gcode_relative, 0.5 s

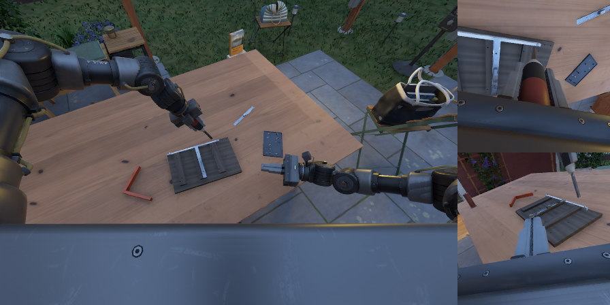R 402 -137 141, 16 98 -9, 99 -17 -1, 2. L 580 124 171, 13 -35 -93, 31 -87 38, 32. Base. Head 0 60. Camera 117 -1 751, 50 0 -87, 0 -100 0

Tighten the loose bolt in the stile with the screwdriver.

T1 G91 G1 X0.0 Y0.0 Z0.0 A0.0 B0.0 C0.0 S0.0
T2 G91 G1 X-34.8 Y92.9 Z0.9 A13.3 B4.4 C0.6 S10.4
